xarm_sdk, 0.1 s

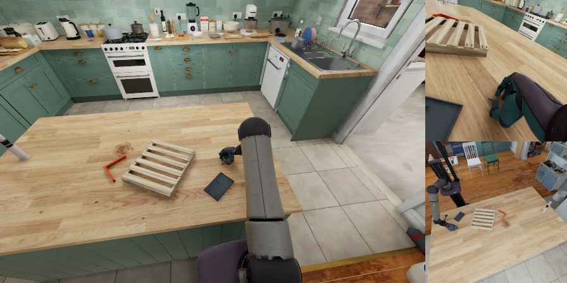R 627 -6 7, -18 33 -93, 83 56 3, 2, tips 18 35 107, 18 59 108, 7 44 74, -10 40 66, -21 39 60. Base. Camera 24 143 807, 70 -9 -71, -13 -99 0
arm.set_servo_cartesian([627.1, -5.6, 6.9, 178.2, -21.9, 124.4])
arm.set_gripper_position(17)
arm.move_thumb(17.6, 34.5, 106.6)
arm.move_index(18.4, 59.2, 108.0)
arm.move_middle(6.6, 43.7, 73.6)
arm.move_ring(-10.2, 40.1, 65.8)
arm.move_little(-21.4, 38.8, 59.7)
base.move(0.0, 0.0, 0.0)

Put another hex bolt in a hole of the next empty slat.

arm.set_servo_cartesian([620.2, 2.3, 5.6, 178.2, -21.9, 125.2])
arm.set_gripper_position(15)
arm.move_thumb(17.6, 35.5, 106.5)
arm.move_index(17.9, 58.8, 107.8)
arm.move_middle(6.6, 43.7, 73.8)
arm.move_ring(-10.3, 40.1, 65.8)
arm.move_little(-21.2, 38.7, 59.8)
